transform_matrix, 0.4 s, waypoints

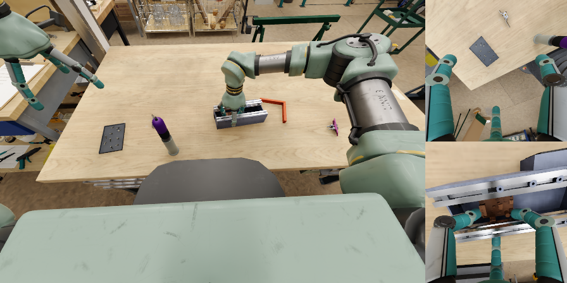R 502 -112 50, -4 -7 -100, -51 -86 7, 58, tips 0 -38 147, 32 20 147, -30 18 146. L 430 373 305, 0 0 -100, 0 -100 0, 142, tips 0 82 147, 71 -41 147, -71 -41 147. Base. Camera 92 -2 563, 49 -3 -87, -5 -100 0
right matrix: 0.861 -0.507 -0.035 0.502 -0.509 -0.858 -0.066 -0.112 0.003 0.074 -0.997 0.050; gripper: 0.058; thumb: 0.000 -0.038 0.147; index: 0.032 0.020 0.147; middle: -0.030 0.018 0.146
left matrix: 1.000 -0.001 -0.002 0.430 -0.001 -1.000 0.000 0.373 -0.002 0.000 -1.000 0.305; gripper: 0.142; thumb: 0.000 0.082 0.147; index: 0.071 -0.041 0.147; middle: -0.071 -0.041 0.147
base: 0.000 0.000 0.000

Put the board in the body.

right matrix: 0.861 -0.508 -0.034 0.500 -0.509 -0.858 -0.066 -0.113 0.004 0.074 -0.997 0.029; gripper: 0.054; thumb: 0.000 -0.036 0.146; index: 0.030 0.017 0.146; middle: -0.031 0.017 0.146
